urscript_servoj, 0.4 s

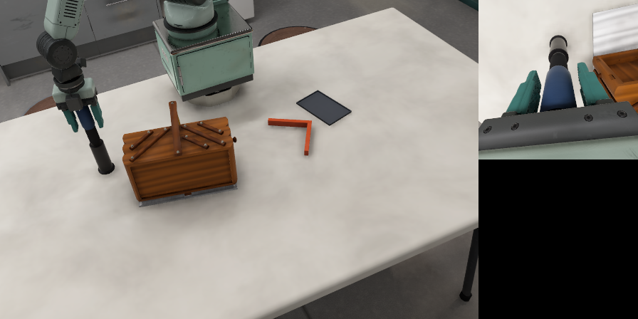R joints 48 36 -15 115 17 31 -62, 218 -405 173, 0 0 -100, 22 97 0, 55. Camera 1240 -337 920, -67 22 -70, 39 92 -8
servoj([0.8440, 0.6244, -0.2542, 2.0105, 0.2927, 0.5430, -1.0813])
rq_move(105)

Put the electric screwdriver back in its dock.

servoj([0.8058, 0.5144, -0.3010, 1.9915, 0.2399, 0.6699, -1.0358])
